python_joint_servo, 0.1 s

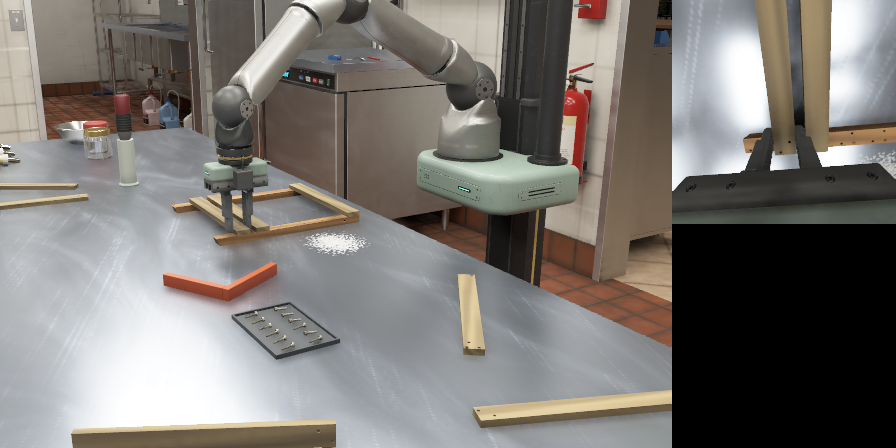R joints 5 54 21 77 -21 53 -69, 662 81 28, 0 0 -100, -100 0 0, 26. Torso joints 451. Base. Camera 1177 1358 455, -47 -83 -30, -87 50 0
arm.servo_j([0.094, 0.938, 0.372, 1.340, -0.371, 0.933, -1.209])
arm.gripper.move(0.026)
torso.move(0.451)
base.move(0.000, 0.000, 0.000)

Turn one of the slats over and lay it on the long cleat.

arm.servo_j([0.094, 0.941, 0.372, 1.339, -0.372, 0.930, -1.208])
arm.gripper.move(0.041)
